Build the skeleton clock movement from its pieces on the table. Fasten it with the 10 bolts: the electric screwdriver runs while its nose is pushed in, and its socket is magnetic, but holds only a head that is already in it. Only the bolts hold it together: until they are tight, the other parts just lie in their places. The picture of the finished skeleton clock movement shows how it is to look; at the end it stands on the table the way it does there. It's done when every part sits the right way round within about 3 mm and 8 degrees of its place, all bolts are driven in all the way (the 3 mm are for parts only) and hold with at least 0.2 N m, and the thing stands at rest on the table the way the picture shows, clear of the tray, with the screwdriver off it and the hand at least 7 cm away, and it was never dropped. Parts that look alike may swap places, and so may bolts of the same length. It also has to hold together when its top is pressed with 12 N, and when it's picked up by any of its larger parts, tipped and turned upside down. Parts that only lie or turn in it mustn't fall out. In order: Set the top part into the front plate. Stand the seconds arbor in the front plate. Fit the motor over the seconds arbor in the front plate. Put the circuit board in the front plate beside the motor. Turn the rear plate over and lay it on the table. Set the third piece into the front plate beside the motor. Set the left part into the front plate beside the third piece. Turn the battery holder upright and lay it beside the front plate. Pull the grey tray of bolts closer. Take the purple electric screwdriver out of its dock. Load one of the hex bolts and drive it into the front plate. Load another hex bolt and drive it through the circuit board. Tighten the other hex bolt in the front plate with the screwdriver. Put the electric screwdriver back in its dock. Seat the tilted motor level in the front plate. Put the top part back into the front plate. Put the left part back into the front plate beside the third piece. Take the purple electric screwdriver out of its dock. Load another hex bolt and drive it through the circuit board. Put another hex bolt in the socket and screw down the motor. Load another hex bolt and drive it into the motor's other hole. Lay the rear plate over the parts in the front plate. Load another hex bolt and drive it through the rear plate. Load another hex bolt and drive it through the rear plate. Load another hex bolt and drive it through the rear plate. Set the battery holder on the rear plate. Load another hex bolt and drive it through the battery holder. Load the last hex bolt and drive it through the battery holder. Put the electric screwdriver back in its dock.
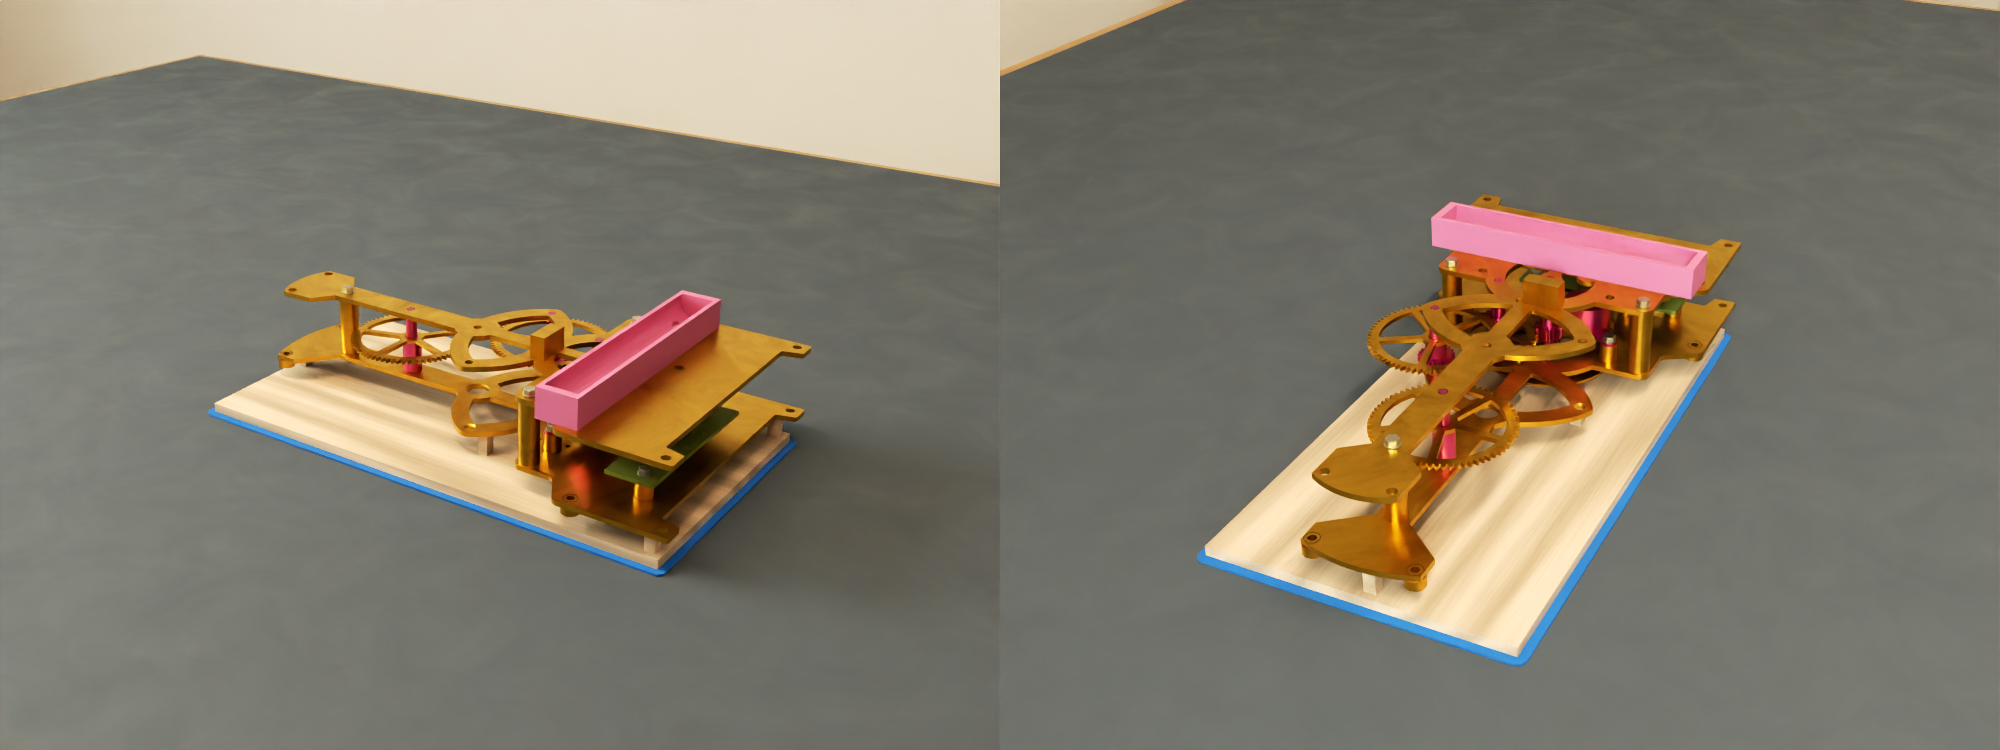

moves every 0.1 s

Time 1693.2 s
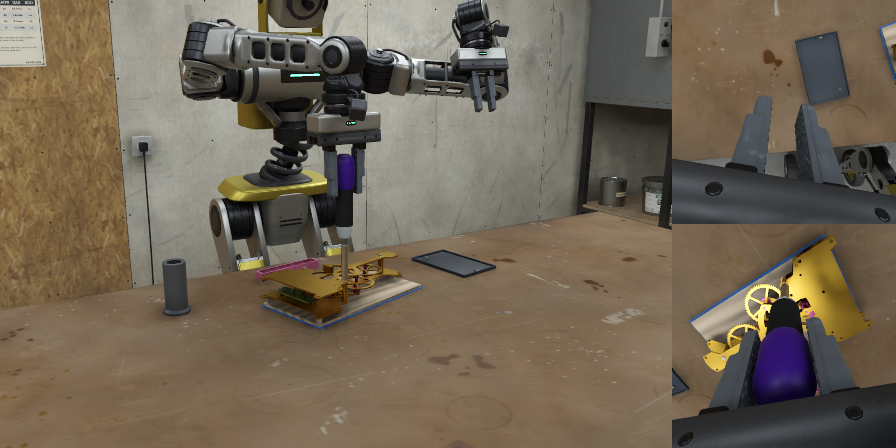C514 R504561529501600499412501453034e443503570 L579536623510590459403500477020e597526702

R500501500
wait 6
R500500500
R500497500
hold
hold
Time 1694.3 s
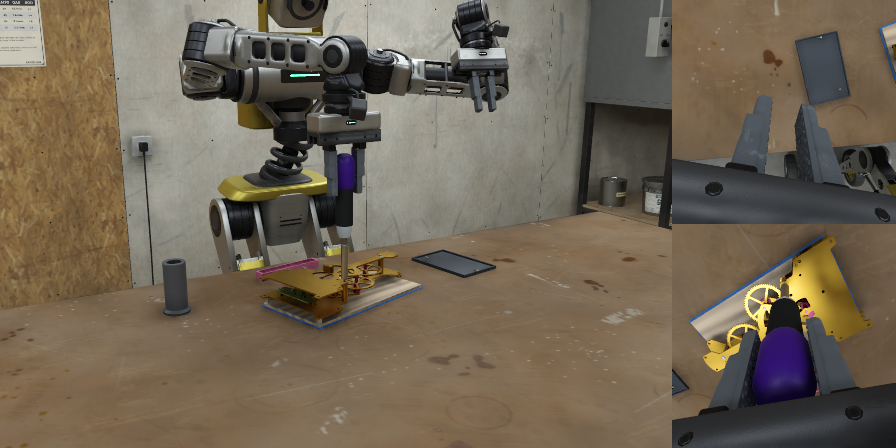C514 R504561529501600499412500453034e443503570 L579536623510591459403500477020e597526702

hold
R500500500 L500500500
R500501500
R500502500
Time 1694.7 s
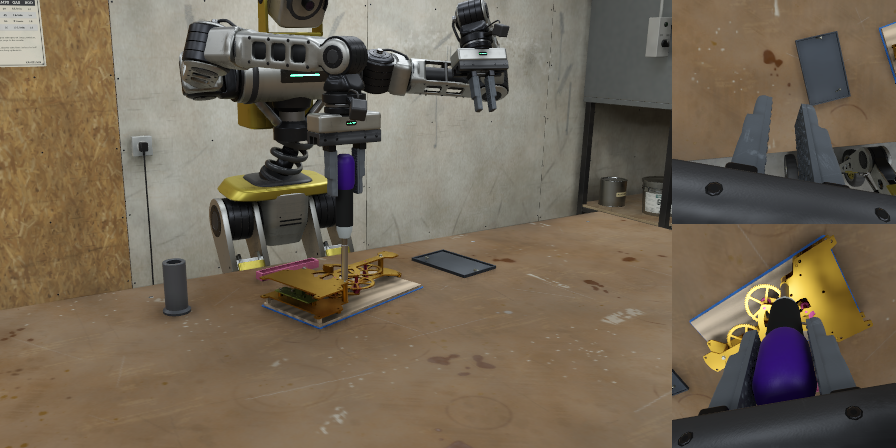C514 R504561529501600499412500453034e443503570 L579536623510591459403500477020e597526702

R500502500
hold
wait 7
R500504501
R500505501
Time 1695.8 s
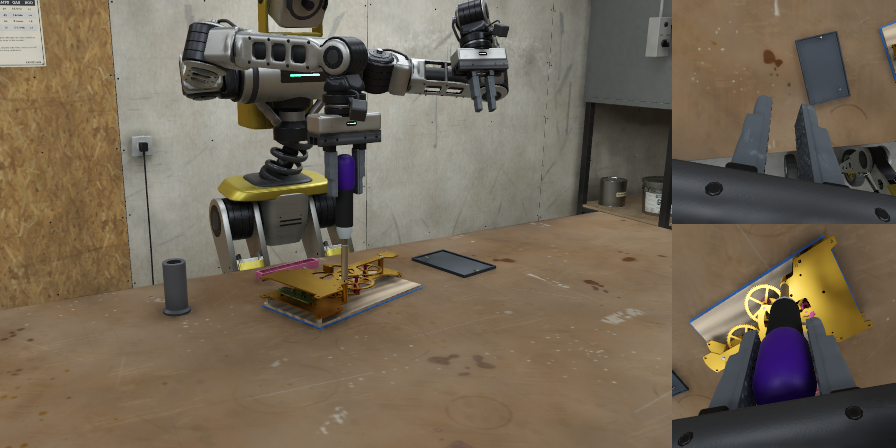C514 R504561529501600499412500453034e443503570 L579536623510591459403500477020e597526702

R500505500
R500505500
R500505500
R500505500
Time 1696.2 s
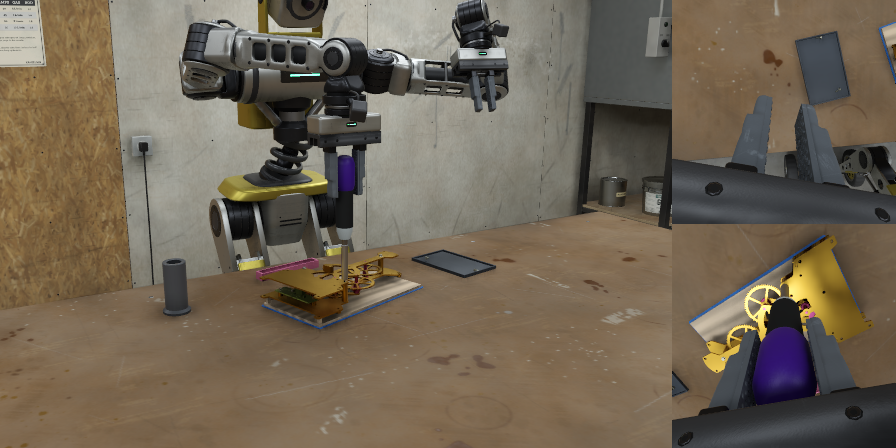C514 R504561529501600499412500453034e443504570 L579536623510590459403500477020e597526702

R500505500
hold
hold
hold
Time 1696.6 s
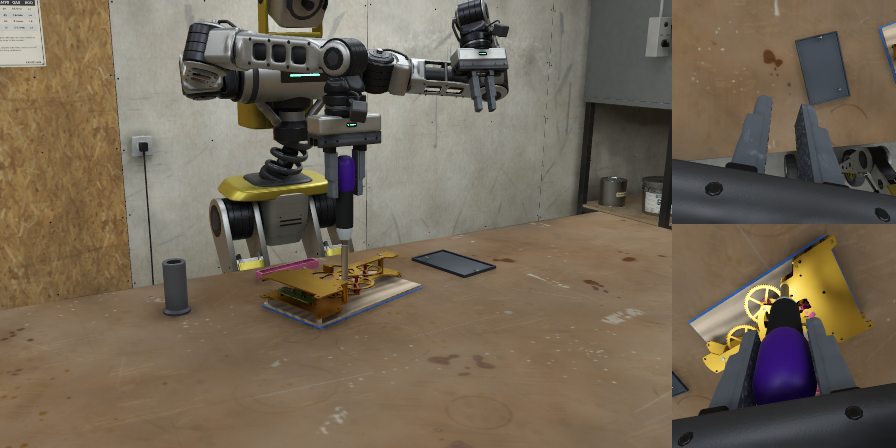C514 R504562529501600499412500453034e444504570 L579536623510590459403500477020e597526702

hold
R500505500
hold
hold
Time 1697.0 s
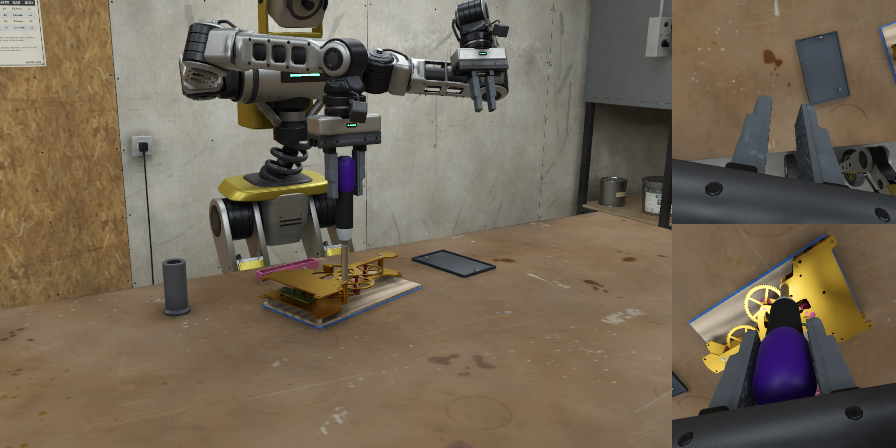C514 R504562529501600499412500453034e443504570 L579536623510590459403500477020e597526702

hold
hold
hold
hold
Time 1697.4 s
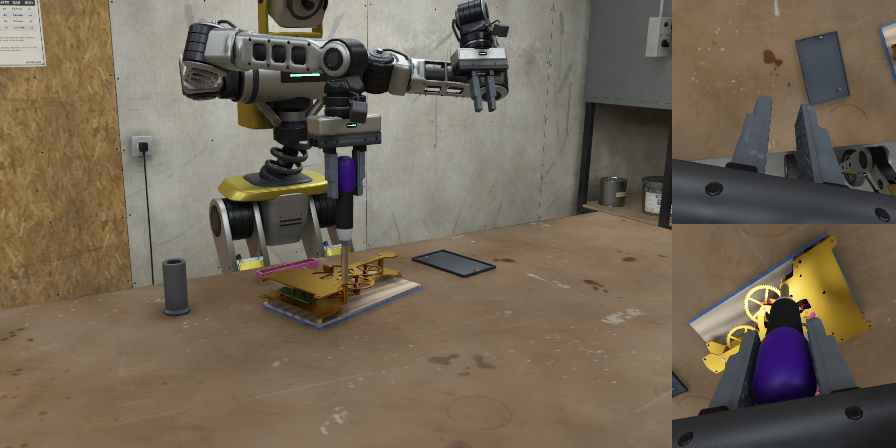C514 R504562529501600499412500453034e444504570 L579536623510590459403500477020e597526702

hold
hold
hold
hold
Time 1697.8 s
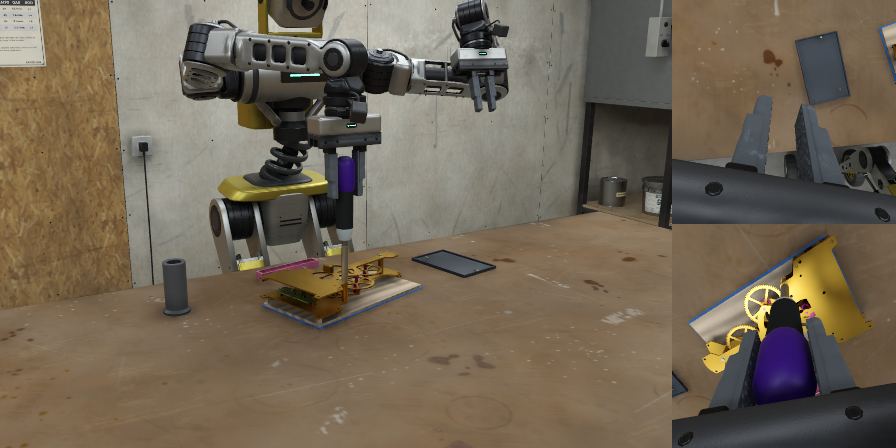C514 R504562529501600499412500453034e444504570 L579536623510590459403500477020e597526702

hold
hold
R500505500
hold
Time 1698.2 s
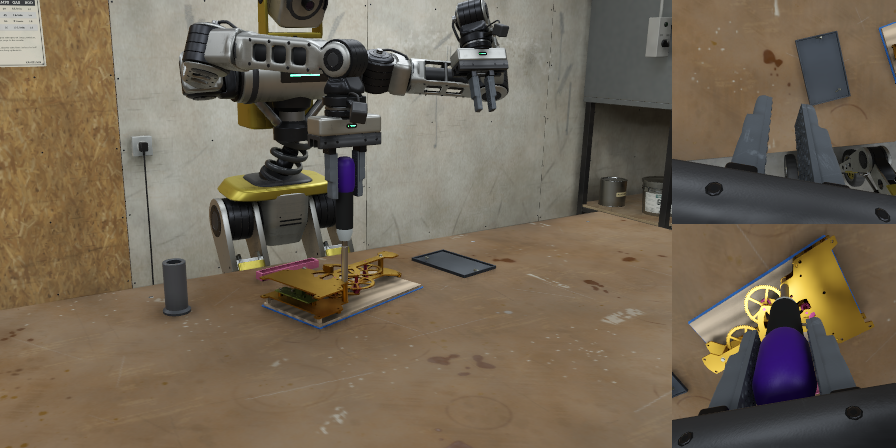C514 R504562529501600499412500453034e443504570 L579536623510590459403500477020e597526702

hold
hold
hold
hold
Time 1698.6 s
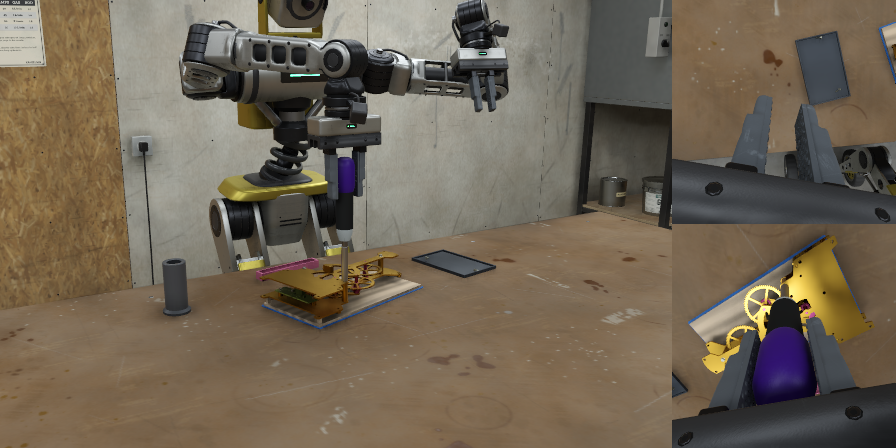C514 R504562529501600499412500453034e444504570 L579536623510590459403500477020e597526702

hold
R500505501
hold
hold
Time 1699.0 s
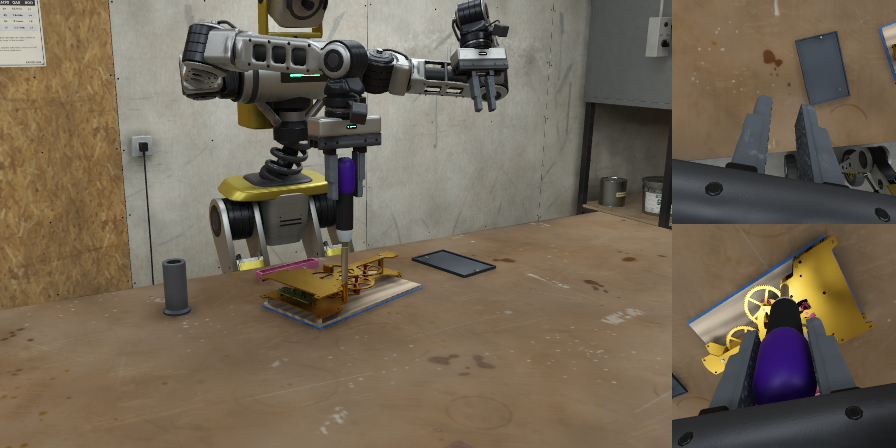C514 R504562529501600498411500453034e443504570 L579536623510590459403500477020e597526702

hold
R500505500
hold
hold
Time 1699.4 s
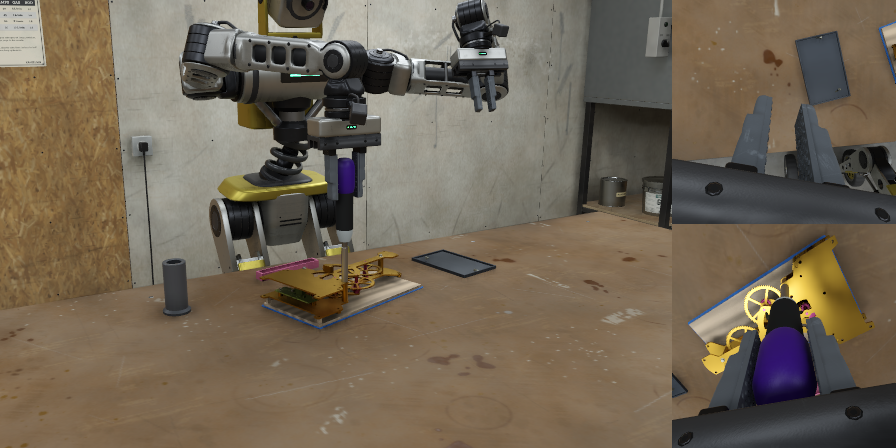C514 R504562529501600499412500453034e443504570 L579536623510590459403500477020e597526702

hold
R500505500
hold
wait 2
R501505500
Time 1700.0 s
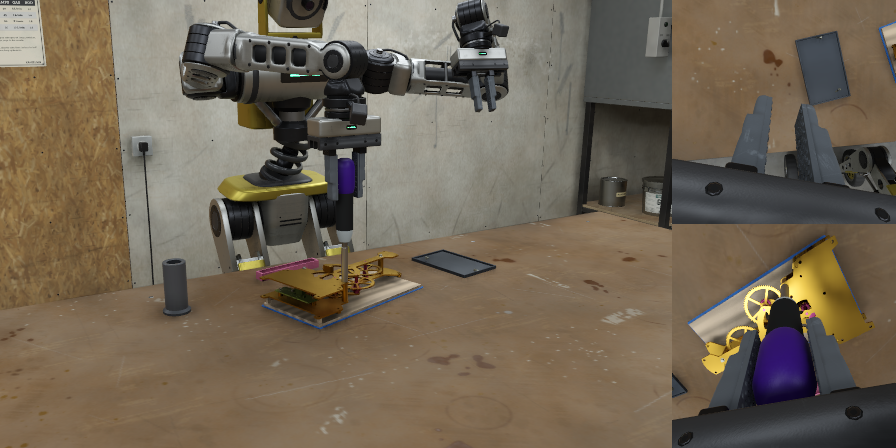C514 R504563529501600499412500453034e443504570 L579536623510590459403500477020e597526702

hold
hold
hold
R500506500
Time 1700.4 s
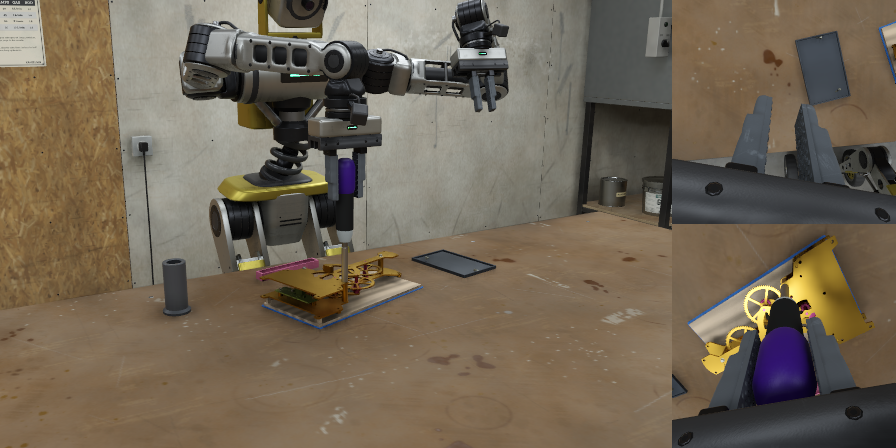C514 R504563529500600499412500453034e444504570 L579536623510590459403500477020e597526702

hold
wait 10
R500504500
R500501500
R500499500
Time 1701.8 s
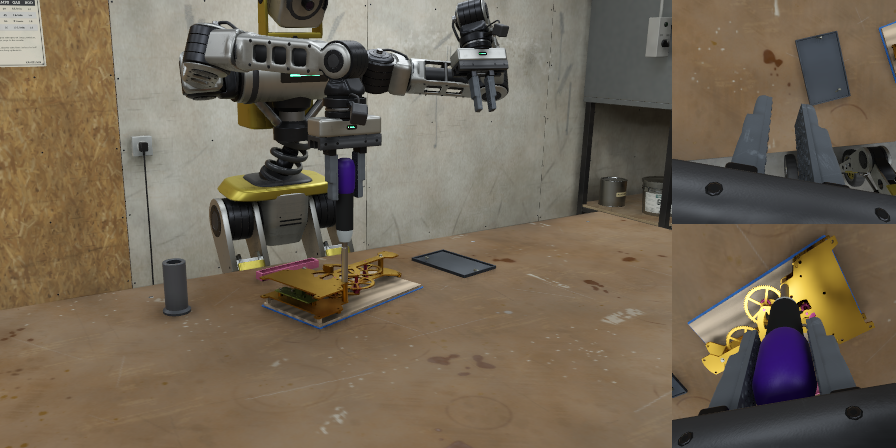C514 R504563529501600499412500453034e444504570 L579536623510590459403500477020e597526702

R500497500
R500496500
R500494500
R500492500
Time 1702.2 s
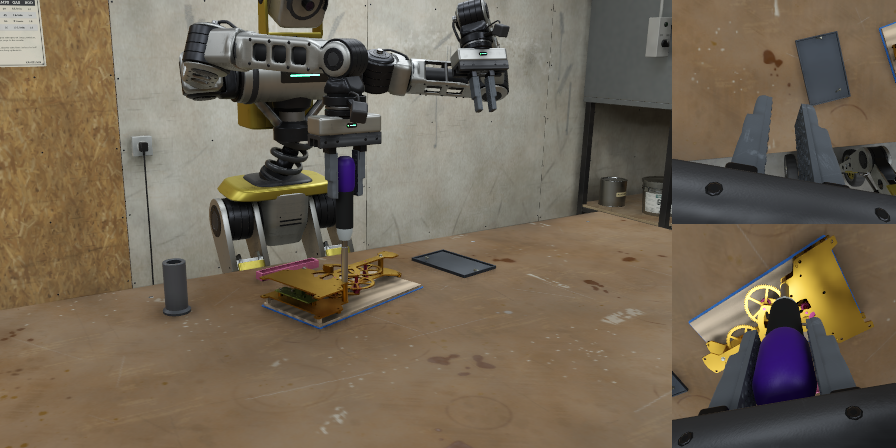C514 R504561529501600499412500453034e443504570 L579536623510591459403500477020e597526702

R500493500
R500496501
hold
hold
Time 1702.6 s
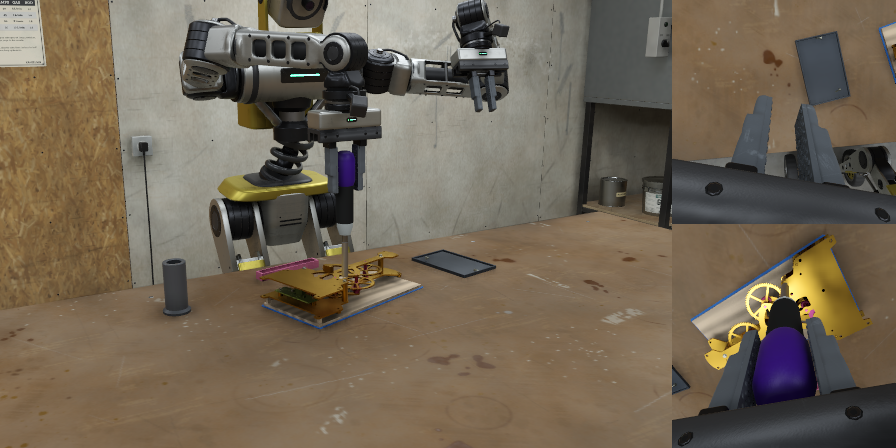C514 R504560529501600499412500453034e443503570 L579536623510591459403500477020e597526702

hold
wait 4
R500493500
R500483500
R501475500
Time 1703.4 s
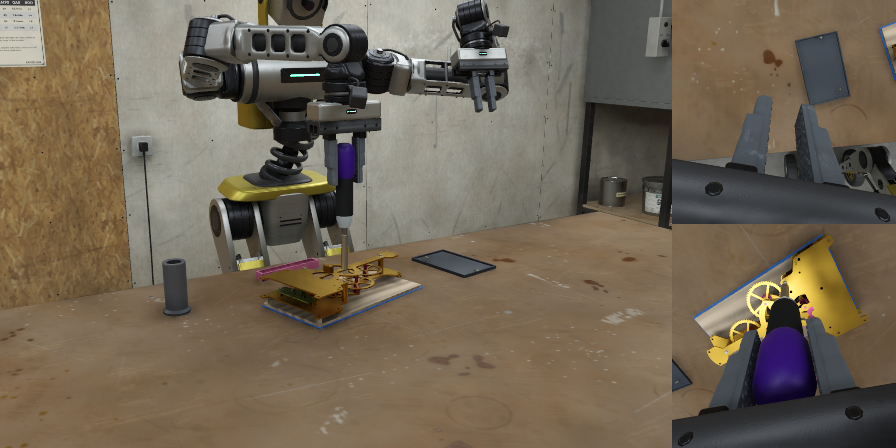C514 R504555529501600499411500453034e444501571 L579536623510591459403500477020e597526702

R500475500
R500478500
R499483501
R500489501
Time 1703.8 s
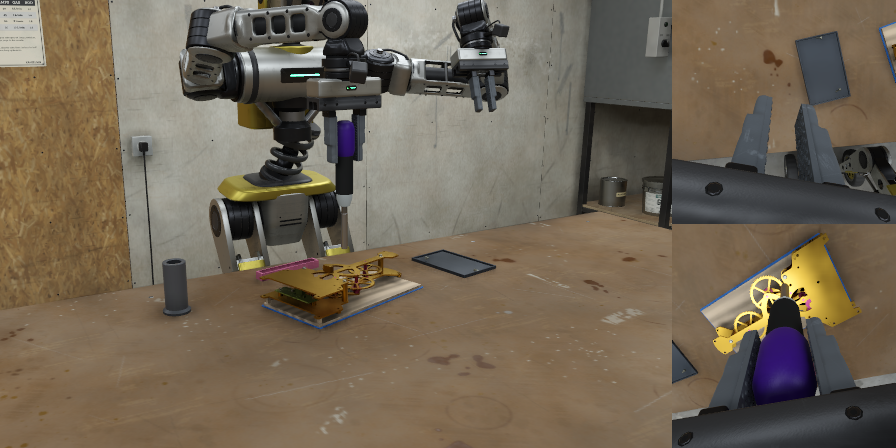C514 R504547529501600499412500453034e445498572 L579536623510591459403500477020e597526702

R500495500
hold
hold
hold
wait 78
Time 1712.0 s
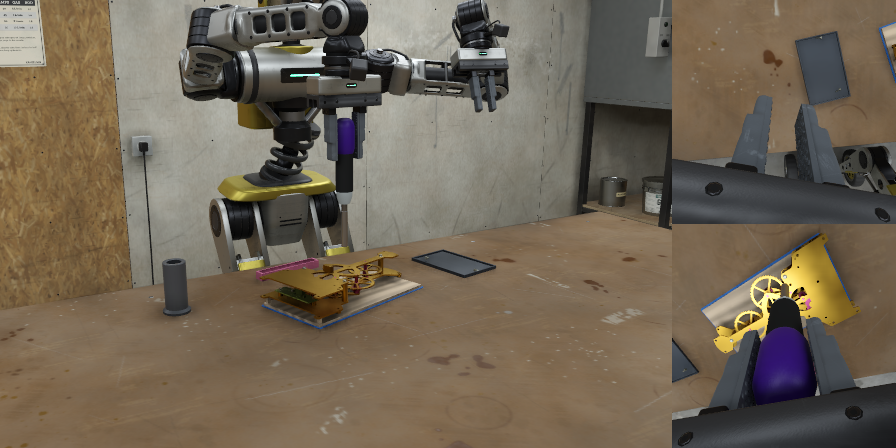C514 R504546529501600499412500453034e445497572 L579536623510591459403500477020e597526702

R499495501
R495483503500499500500e496488503
R487474507500498500500
R472479515500496500500
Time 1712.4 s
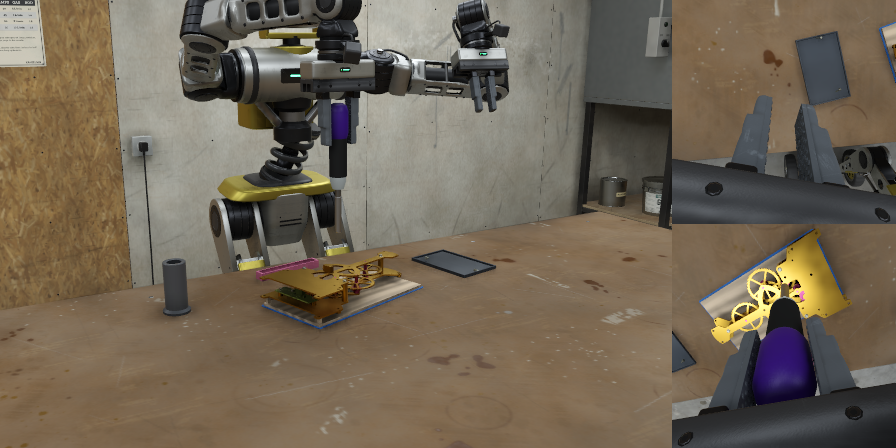C514 R500539531501600499413500451034e442493573 L579536623510591459403500477020e597526702

R460491523501494500500
R453498526501493500500
R453498527501493501500
R454497526501494501500
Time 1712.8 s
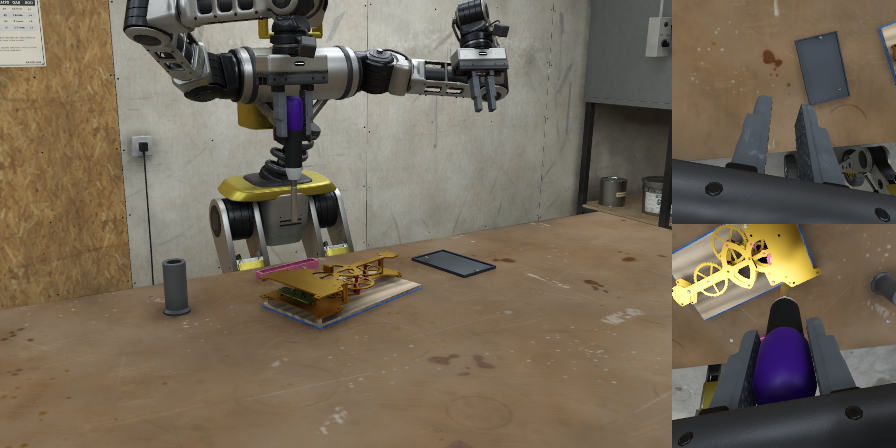C514 R480538542500600499418500443034e417490572 L579536623510591459403500477020e597526702

R454497525501494501500
R453496525501493501500
R454496524501493500500
R460497522501494500500e460507516
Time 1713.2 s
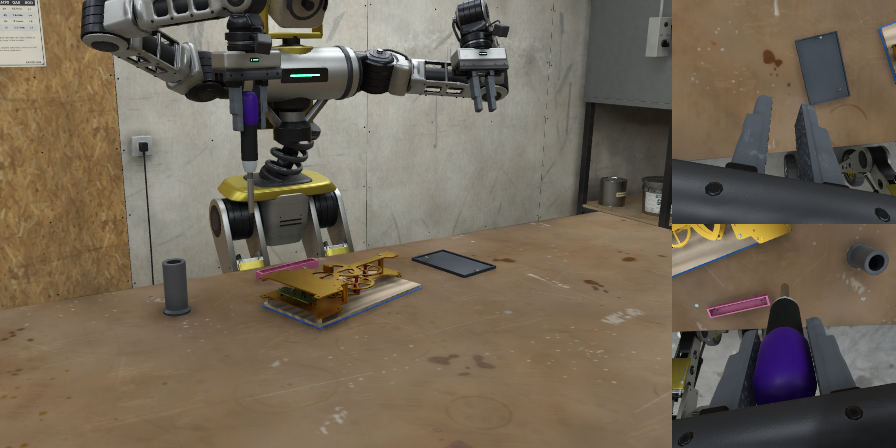C514 R460537552501600499424500435034e396492578 L579536623510591459403500477020e597526702

R468498518501495501500
R476499513501497501500
R483499509500498500500
hold
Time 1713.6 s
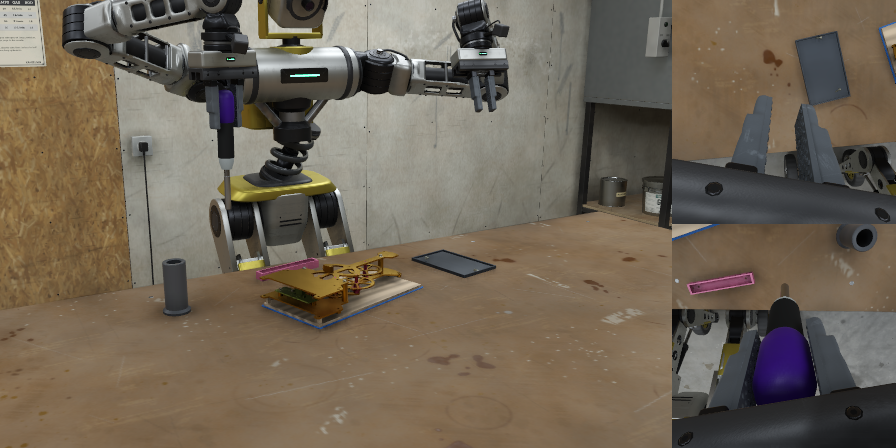C514 R451537558500600500427500432034e385495583 L579536623510591459403500477020e597526702

R498499501
R500499500
hold
hold
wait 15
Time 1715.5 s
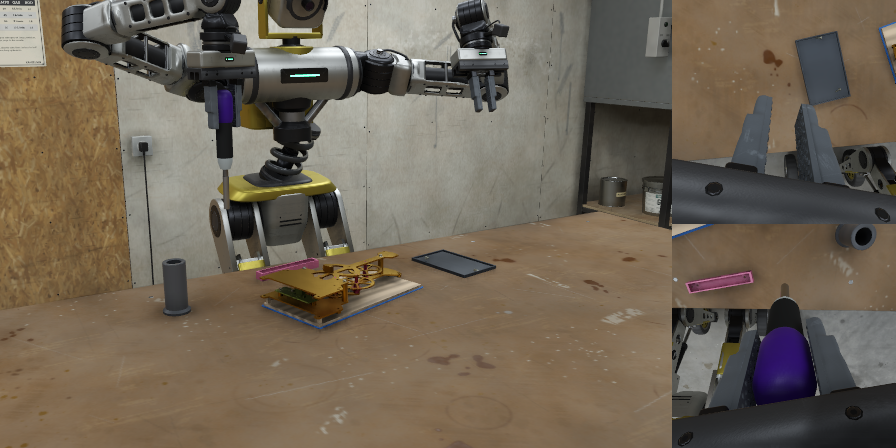C514 R451537558500600500427500432034e384496583 L579536623510591459403500477020e597526702

B500500497
R497499501 L498500497500501500500 B500500490
R490499502500502500500 L495500491500502500500 B500500479
R484499503500504500500 L492500486500504500500 B500500467
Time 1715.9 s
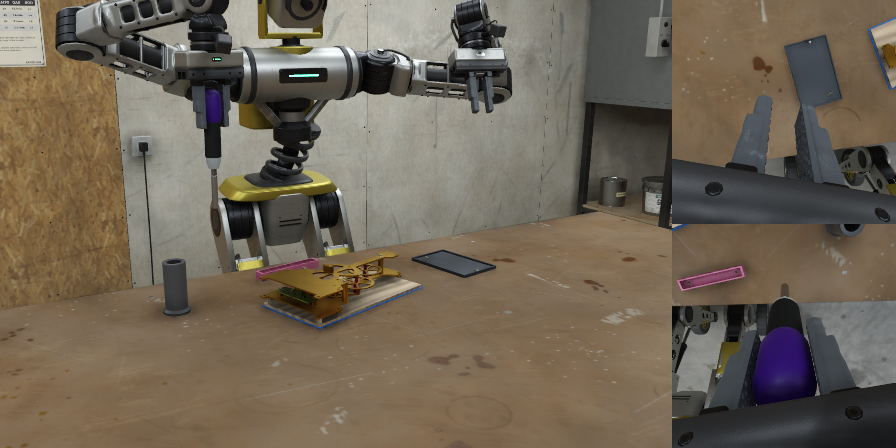C514 R445537559500600500424500435034e380496586 L576536618508591458402500482020e598526695

R480499504500505500500 L490500483500505500500 B500500456
R480499505500505500500 L489499482500505500500 B500500446
R482499506500504500500 L488500484500504500500 B500500438
R484499506501504500500 L488500487500504500500 B500500432
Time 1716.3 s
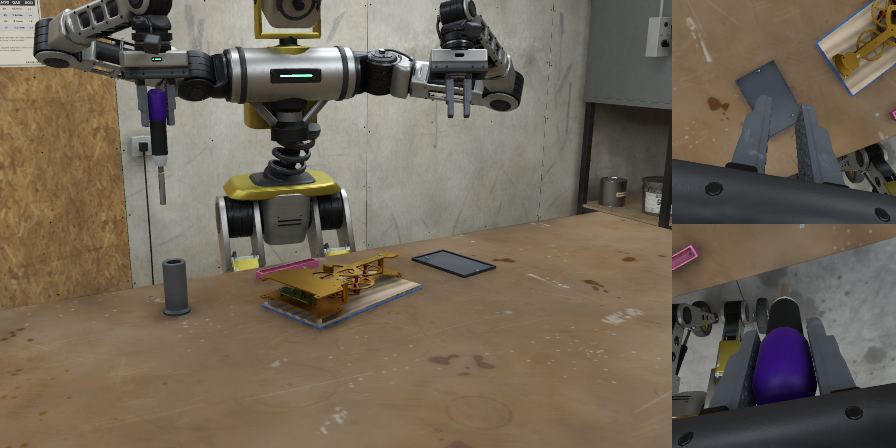C514 R419537567500600500411500454034e361500606 L560536595498591458400500504020e597528665

R487499507501504500500 L490500490500503500500 B500500428
R490499506 L492500492499503500500 B500500424
R493499505500502501500 L493499495499502500500 B500500422
R495499504 L495499497 B500500422
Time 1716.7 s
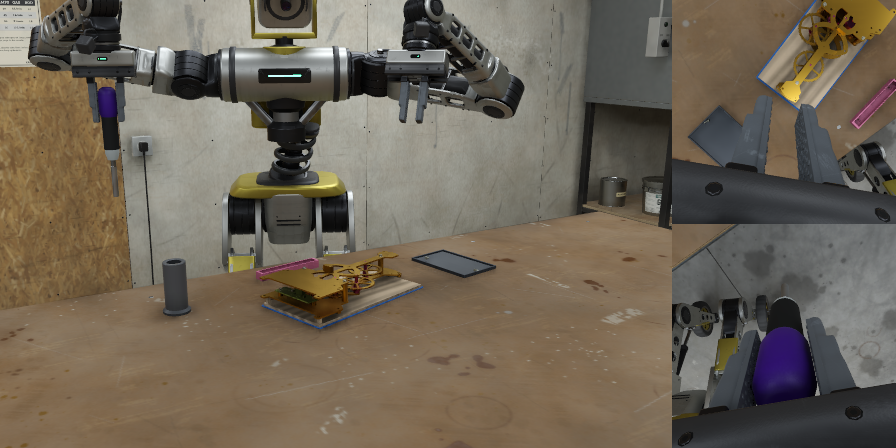C514 R388537587500600500401500483034e346503636 L531536571486591460406500534020e588529632

B500500424
R501498500 L501500501 B500500427
R504498497500499500500 L504500502 B500500433
R506499494500498500500 L507500503500499500500 B500500440
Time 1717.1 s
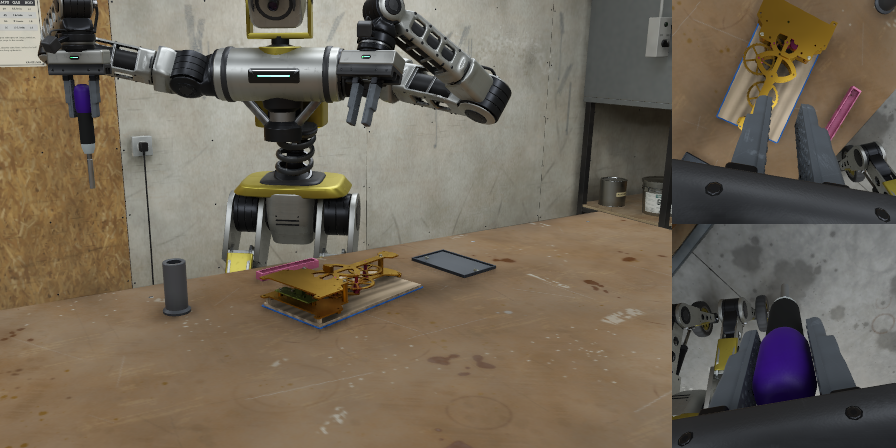C514 R371537605500600500400500503034e339503664 L507536561478591464415500553020e575529606

R507499491500497500500 L511500504500497500500 B500500448
R508499489500497500500 L514500505500496500500 B500500457
R510499487500496500500 L517500505500496500500 B500500468
R511499485500496500500 L519500505500496500500 B500500479
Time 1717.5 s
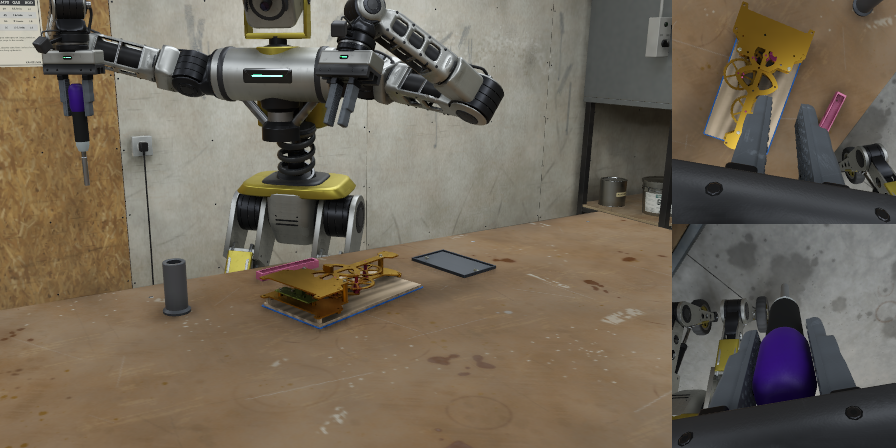C514 R366537612500600501400500510034e339500677 L500536559476591465419500558020e569528597

R512499483500495500500e505488484 L520500505500495500500 B500500490
R512498483499495500500 L520500505500495500500
R510498485499496500500 L517501505500496500500
R507499491500498500500 L511500504
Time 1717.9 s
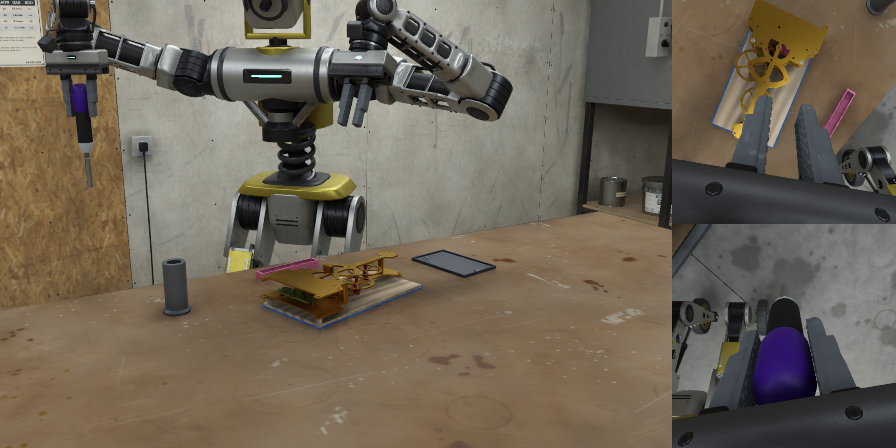C514 R370537606500600500400500505034e341496672 L506536560477590464416500554020e574527602

R503500495500499500500 L506500502500499500500
hold
hold
hold
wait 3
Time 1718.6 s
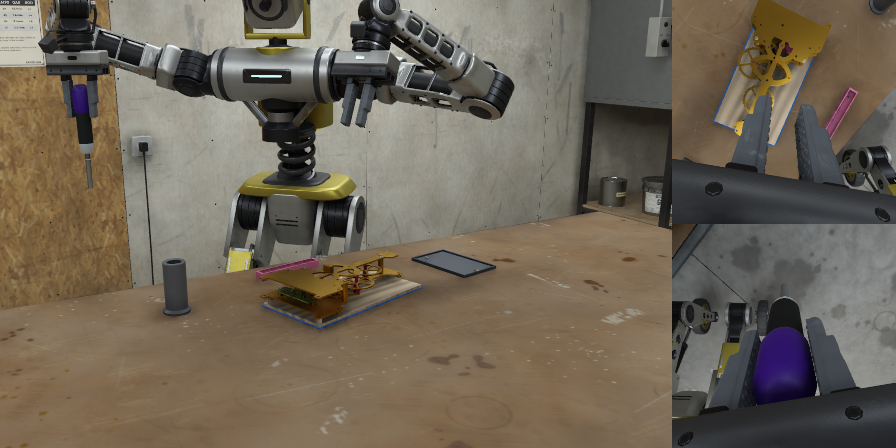C514 R371537606500600500400500504034e342496671 L507536561478591464415500553020e576526603

hold
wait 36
L496507503501501499514
L487520508504503497500
L479532512506506495500
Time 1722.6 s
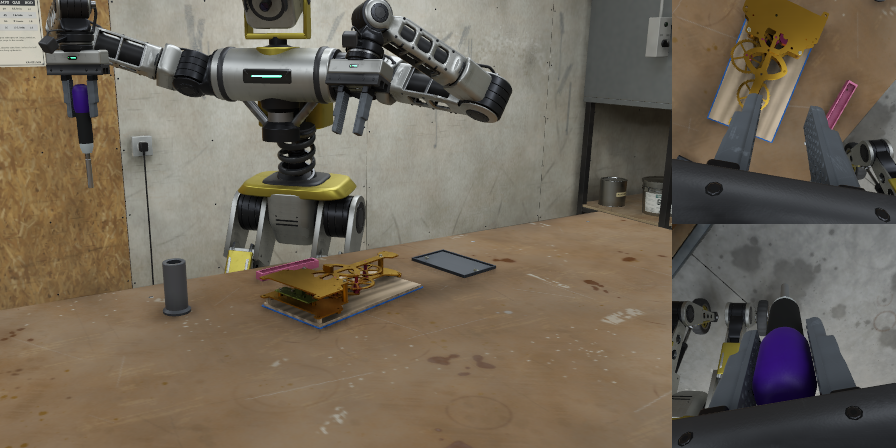C514 R371537606500600500400500504034e342496671 L503542563479592468417501556034e574528602

L475539514507507493500
L473543516508507493500
L472543517508508493500e480512484
L472543518508508493500
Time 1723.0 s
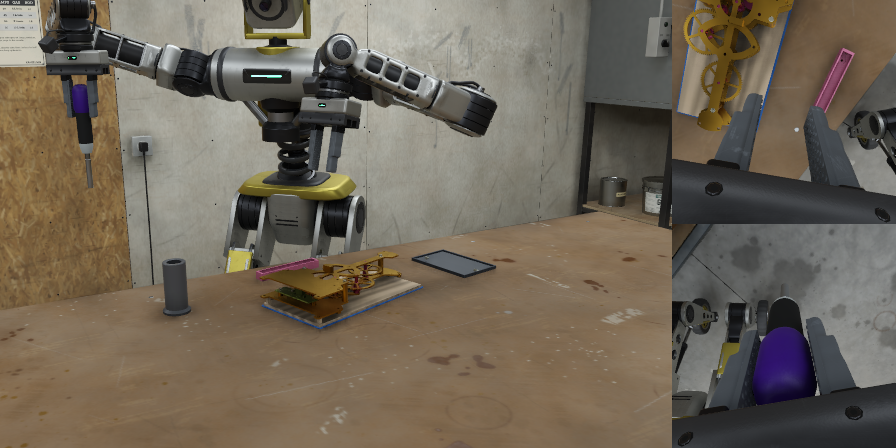C514 R371537606500600500400500504034e342496671 L493559569486597480423502564034e566534594

L471543518508508493500e473516484
L471544517508508493500e473512484
L473542516508507494500
L476538515507507494500
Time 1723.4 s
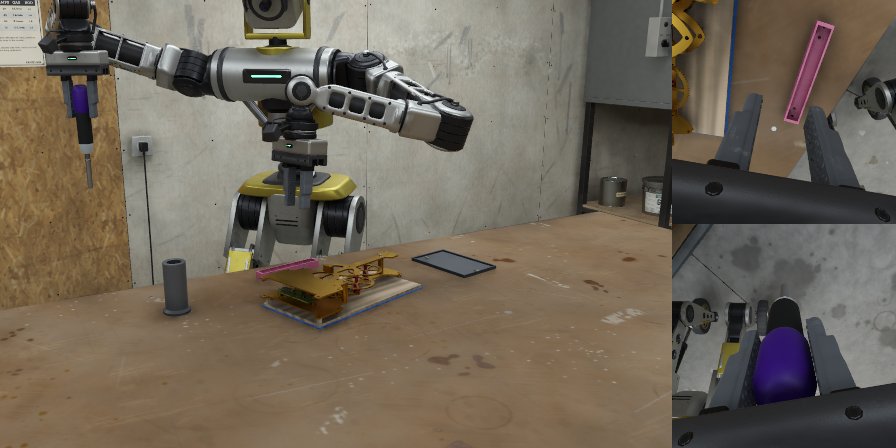C514 R371537606500600500400500504034e342496671 L481577576495600493431501573034e553540588

L478533514506506495500
L484527510504504497500
L492521505502502499500
L498514502
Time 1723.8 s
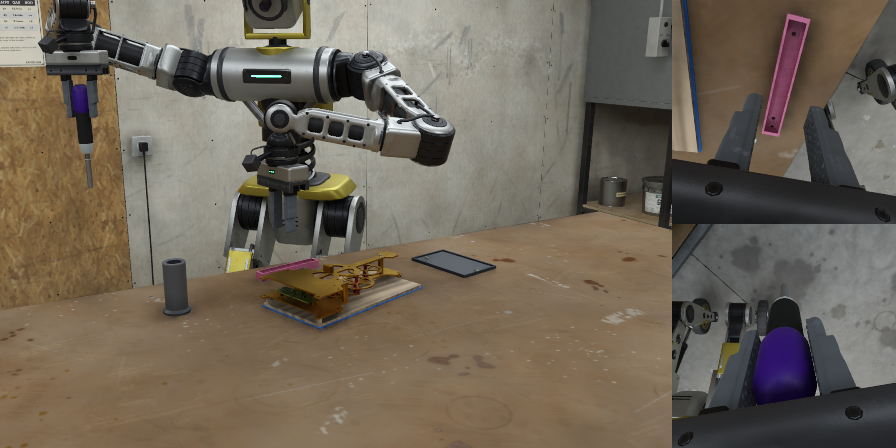C514 R371537606500600500400500504034e342496671 L474591581500600500437500577034e545547586

L500506500500500500500
hold
hold
hold
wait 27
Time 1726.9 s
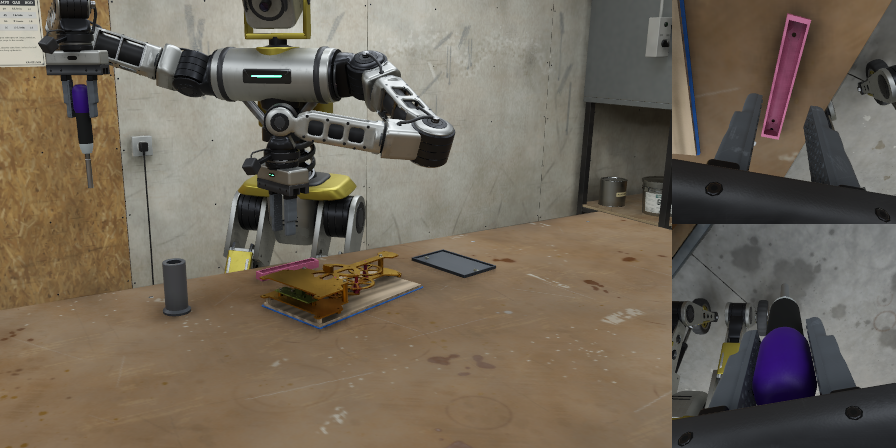C514 R371537606500600500400500504034e342496671 L474591580500600500436500577034e545547586

L500506500
L500519501
L500529501
L501530501
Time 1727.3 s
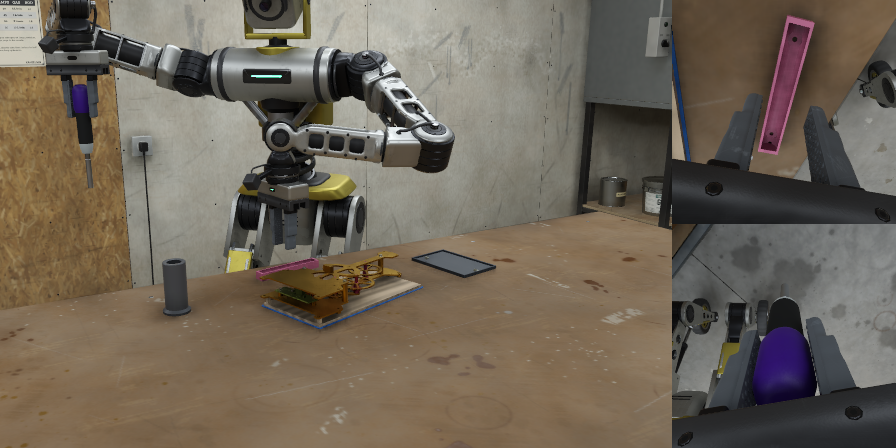C514 R371537606500600500400500504034e342496671 L474600581500600500436500577034e545550588

L501525501
L501518501500499500500
L500511500
hold
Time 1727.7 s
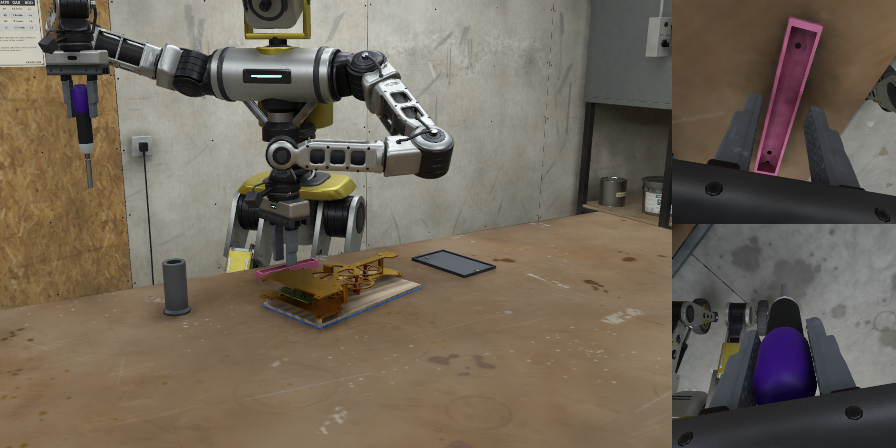C514 R371537606500600500400500504034e342496671 L474607581500600500436500577034e546553589

hold
hold
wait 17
L500501500
L500507500
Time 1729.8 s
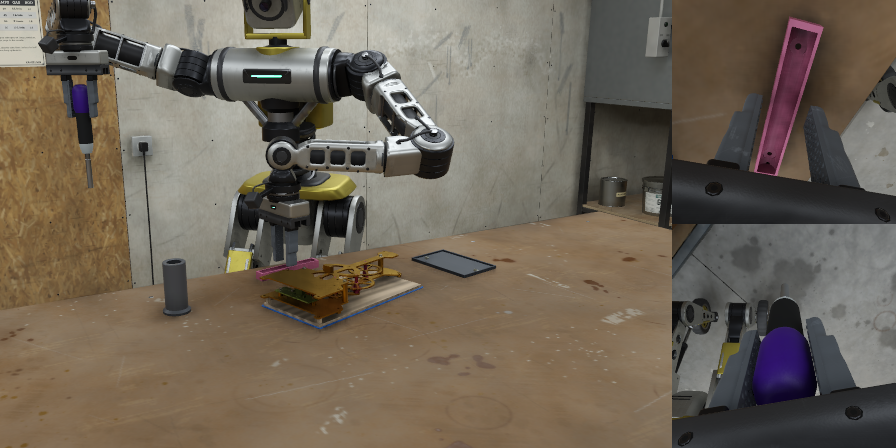C514 R371537606500600500400500504034e342496671 L474607581500600500436500577034e546553589

L500512501
L500512501
L500509500
hold
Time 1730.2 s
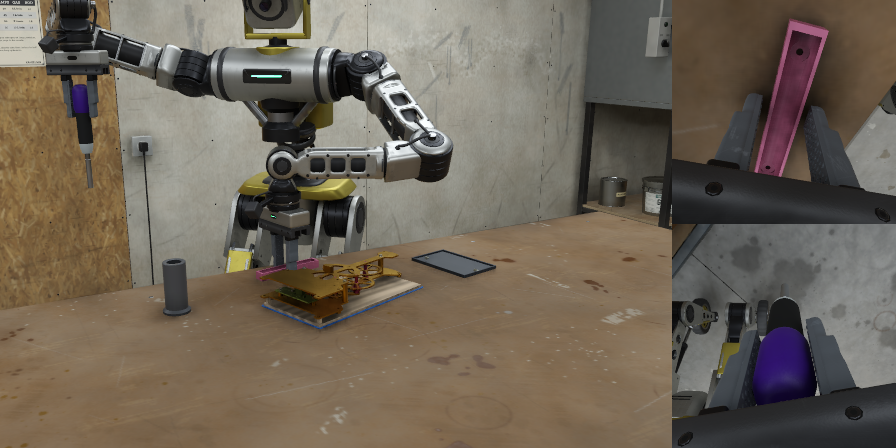C514 R371537606500600500400500504034e342496671 L474612581500600500436500577034e546555590

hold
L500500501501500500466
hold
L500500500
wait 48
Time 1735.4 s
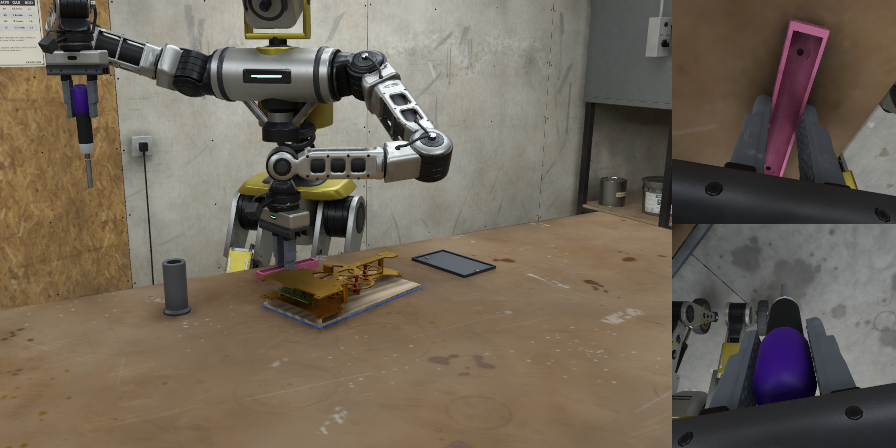C514 R371537606500600500400500504034e342496671 L474612581500600501436499577021e545555590

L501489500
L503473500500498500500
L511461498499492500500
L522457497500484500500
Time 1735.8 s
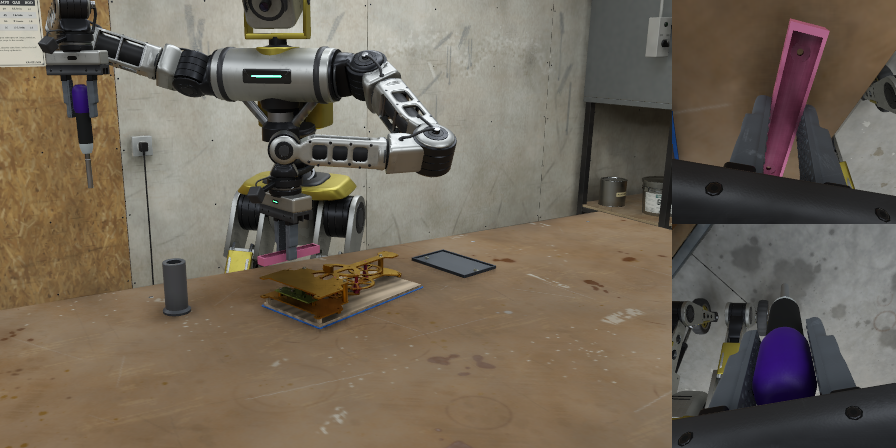C514 R371537606500600500400500504034e342496671 L476602581500600500432500573021e548551589

L531458497500477500500
L537461496500473499500
L538464496501471499500
L537466495501470500500
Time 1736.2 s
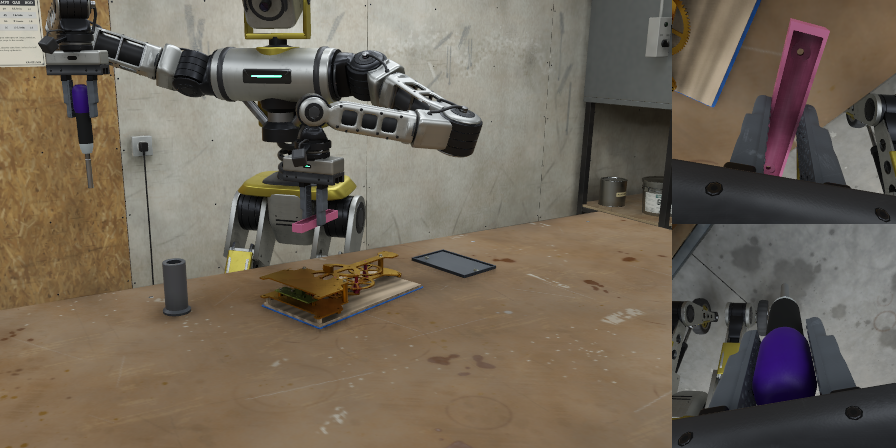C514 R371537606500600500400500504034e342496671 L491585579500600500409500542021e561542593

L531472488500471500500
L522480480500471499500
L509491469500471499500
L497501459500471500500e486500488
